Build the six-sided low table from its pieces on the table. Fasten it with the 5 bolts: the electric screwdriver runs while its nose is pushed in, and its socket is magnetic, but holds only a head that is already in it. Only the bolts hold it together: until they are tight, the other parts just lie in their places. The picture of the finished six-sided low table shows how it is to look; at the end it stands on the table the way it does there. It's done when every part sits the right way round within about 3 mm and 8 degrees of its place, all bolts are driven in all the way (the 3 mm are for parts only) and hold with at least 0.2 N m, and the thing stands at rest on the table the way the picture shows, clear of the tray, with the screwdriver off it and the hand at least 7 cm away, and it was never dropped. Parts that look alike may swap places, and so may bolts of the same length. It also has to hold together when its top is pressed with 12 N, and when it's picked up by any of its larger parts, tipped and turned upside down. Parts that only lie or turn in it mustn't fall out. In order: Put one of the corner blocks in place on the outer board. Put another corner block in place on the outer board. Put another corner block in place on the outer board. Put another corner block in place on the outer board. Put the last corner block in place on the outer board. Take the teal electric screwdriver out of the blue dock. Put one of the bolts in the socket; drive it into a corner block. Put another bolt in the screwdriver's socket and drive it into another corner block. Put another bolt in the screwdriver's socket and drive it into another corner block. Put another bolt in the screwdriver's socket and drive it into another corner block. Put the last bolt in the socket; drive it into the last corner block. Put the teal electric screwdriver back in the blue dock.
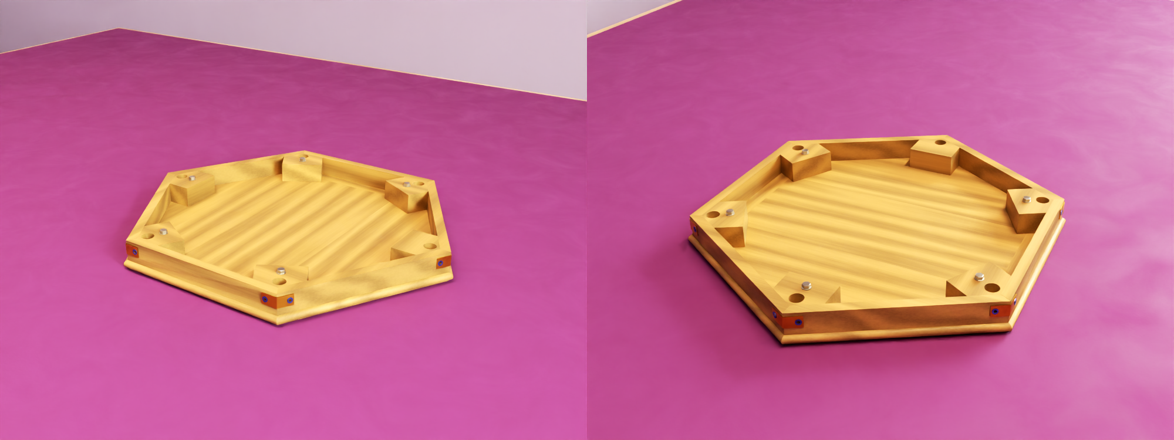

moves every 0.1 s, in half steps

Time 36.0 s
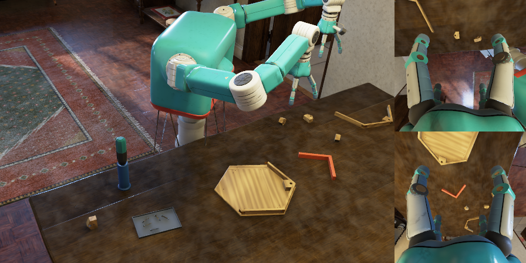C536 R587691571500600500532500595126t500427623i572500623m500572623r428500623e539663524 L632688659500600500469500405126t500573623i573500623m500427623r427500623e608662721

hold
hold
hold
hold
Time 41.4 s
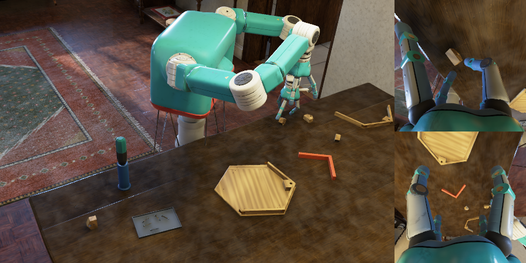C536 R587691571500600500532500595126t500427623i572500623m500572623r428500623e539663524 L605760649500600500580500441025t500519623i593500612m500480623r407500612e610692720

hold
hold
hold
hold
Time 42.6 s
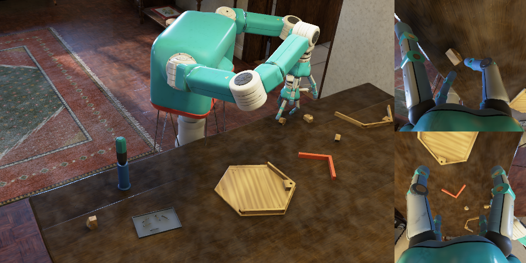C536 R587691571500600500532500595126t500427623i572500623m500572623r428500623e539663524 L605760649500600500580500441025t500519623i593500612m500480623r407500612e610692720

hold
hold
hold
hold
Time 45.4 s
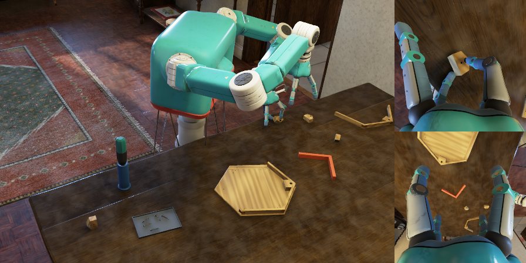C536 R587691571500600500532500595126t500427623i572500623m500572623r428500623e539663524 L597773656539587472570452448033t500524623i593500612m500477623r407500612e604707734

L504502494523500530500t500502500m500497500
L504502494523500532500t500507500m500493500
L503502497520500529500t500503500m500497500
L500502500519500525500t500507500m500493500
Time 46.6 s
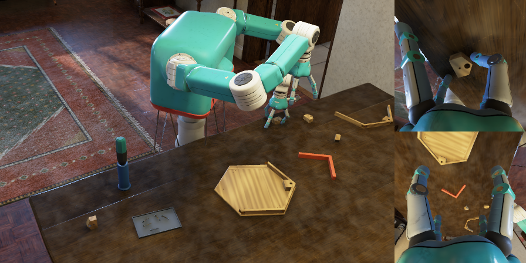C536 R587691571500600500532500595126t500427623i572500623m500572623r428500623e539663524 L596776656500600500581500441053t500533623i593500612m500467623r407500612e609699723

hold
hold
hold
hold
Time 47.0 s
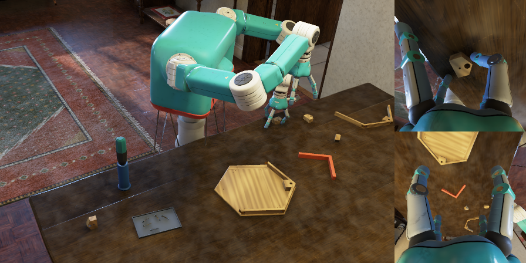C536 R587691571500600500532500595126t500427623i572500623m500572623r428500623e539663524 L596776656500600500581500441053t500533623i593500612m500467623r407500612e609699723

hold
hold
hold
hold
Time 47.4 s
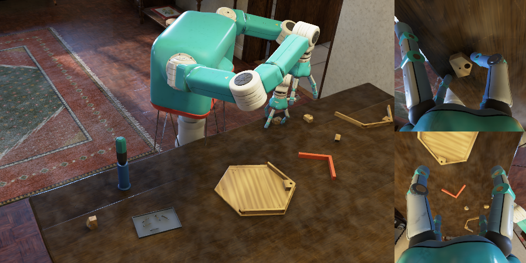C536 R587691571500600500532500595126t500427623i572500623m500572623r428500623e539663524 L596776656500600500581500441053t500533623i593500612m500467623r407500612e609699723

hold
hold
hold
hold
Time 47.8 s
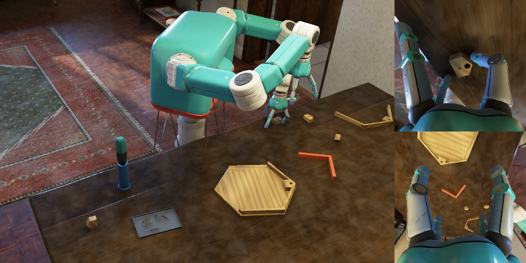C536 R587691571500600500532500595126t500427623i572500623m500572623r428500623e539663524 L596776656500600500581500441053t500533623i593500612m500467623r407500612e609699723

hold
hold
hold
hold
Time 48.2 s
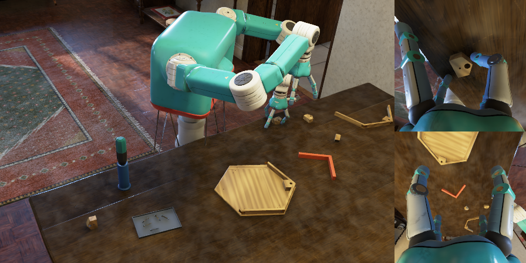C536 R587691571500600500532500595126t500427623i572500623m500572623r428500623e539663524 L596776656500600500581500441053t500533623i593500612m500467623r407500612e609699723

hold
hold
hold
hold
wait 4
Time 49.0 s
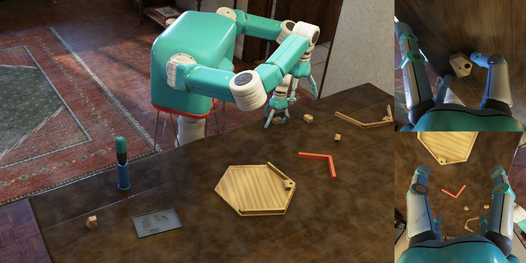C536 R587691571500600500532500595126t500427623i572500623m500572623r428500623e539663524 L596776656500600500581500441053t500533623i593500612m500467623r407500612e609699723

hold
hold
hold
hold
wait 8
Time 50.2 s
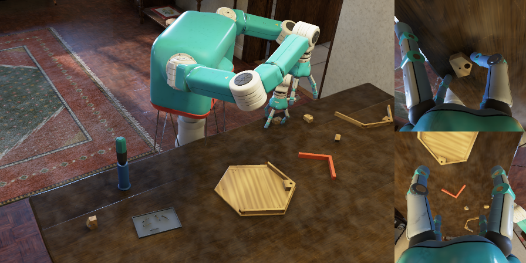C536 R587691571500600500532500595126t500427623i572500623m500572623r428500623e539663524 L596776656500600500581500441053t500533623i593500612m500467623r407500612e609699723

hold
L498488501
L498460501
L501442502500510500500
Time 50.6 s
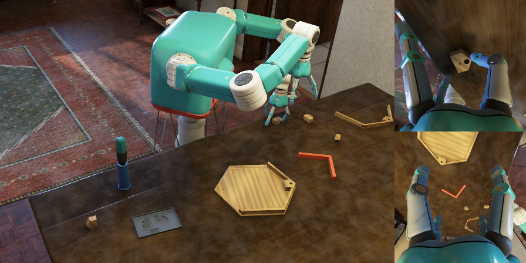C536 R587691571500600500532500595126t500427623i572500623m500572623r428500623e539663524 L596771656500600500580500440053t500533623i593500612m500466623r407500612e609697724

L501450502500542500500
L501468502500572500500
L499484504502584499500
L499492503500588500500
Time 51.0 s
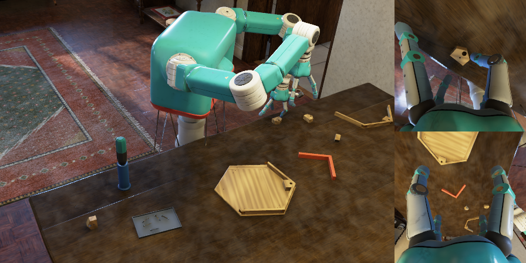C536 R587691571500600500532500595126t500427623i572500623m500572623r428500623e539663524 L596766657500600501538501407053t500533623i593500612m500466623r407500612e610691724

L499494503500590500500
L499494504499590498500e503480497
L499496504500592500500
L499496503500590500500
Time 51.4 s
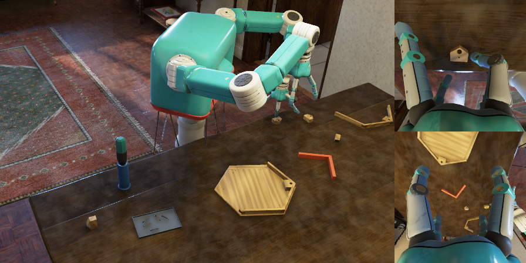C536 R587691571500600500532500595126t500427623i572500623m500572623r428500623e539664524 L597765657500600500470500405053t500533623i593500612m500466623r407500612e610688724

L501494504500590500500
L501496504500588500500
L501502502500582500500e501488496
L499512503500568500500
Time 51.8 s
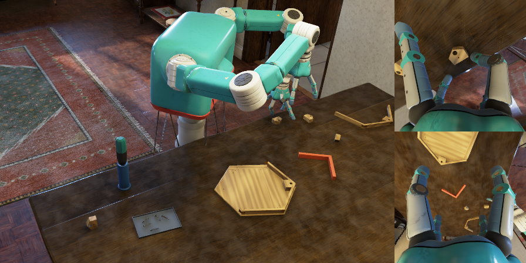C536 R587690571500600500532500595126t500427623i572500623m500572623r428500623e539663524 L597766658500600500419500441053t500533623i593500612m500466623r407500612e610685724

L498530501500540500500
L498542501500514500500
L499536498
L499524498
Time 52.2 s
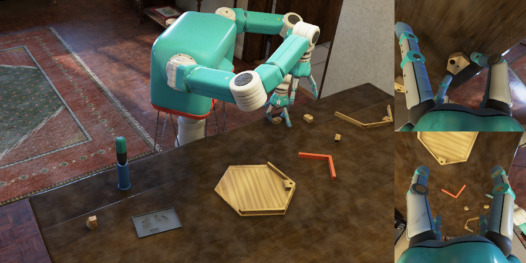C536 R587691571500600500532500595126t500427623i572500623m500572623r428500623e539663524 L597774657500600500413500451053t500533623i593500612m500466623r407500612e610690722

L500510500
Lt500495500m500505500
hold
Lt500495500
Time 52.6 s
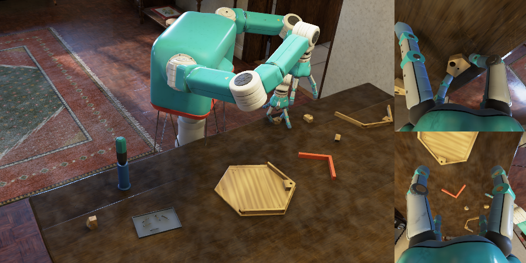C536 R587691571500600500532500595126t500427623i572500623m500572623r428500623e539663524 L597776657500600500413500451046t500529623i593500612m500470623r407500612e610691722

L498496501t500495500m500505500
Lt500495500m500504500
Lt500495500m500505500
Lt500495500m500505500
Lt500496498m500506498
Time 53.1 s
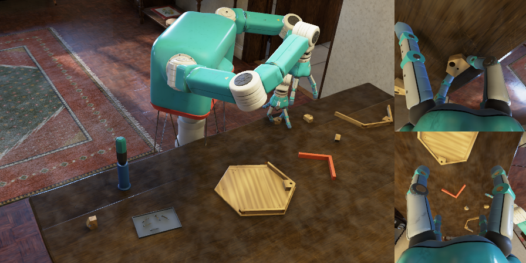C536 R587691571500600500532500595126t500427623i572500623m500572623r428500623e539663524 L597775658500600500413500451037t500525624i593500612m500474623r407500612e610691722

Lt500490495i501500499m500515494r499500499
Lt500484492i499500501m500523489r501500501
Lt500483492i496500503m500524488r504500503
Li496500503m500524488r504500503
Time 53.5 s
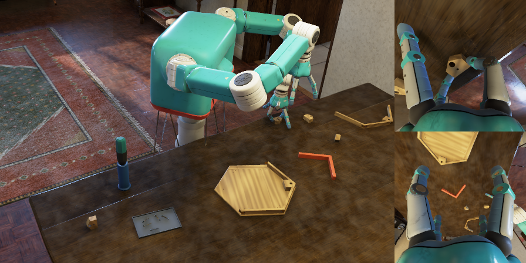C536 R587691571500600500532500595126t500427623i572500623m500572623r428500623e539663524 L597775658500600500413500451034t500523623i591500613m500475623r409500613e610691722

Li495500503r505500503
Li495500503r505500503
Li495500503r505500503
Li494500503r506500503
Li494500503r506500503
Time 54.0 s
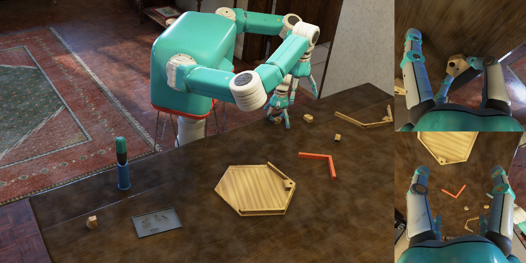C536 R587691571500600500532500595126t500427623i572500623m500572623r428500623e539663524 L597775658500600500413500451034t500523623i582500619m500475622r418500619e610691722

Li494500503r506500503
Li494500503r506500503
L498488501
L498460501
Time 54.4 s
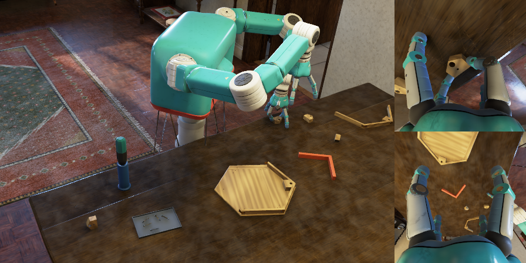C536 R587691571500600500532500595126t500427623i572500623m500572623r428500623e539663524 L597775658500600500413500451034t500523623i576500621m500475622r424500621e610691722

L506434498500496500500
L529424492500482500500
L552430485500464500500
L575452479500450500500e501472491
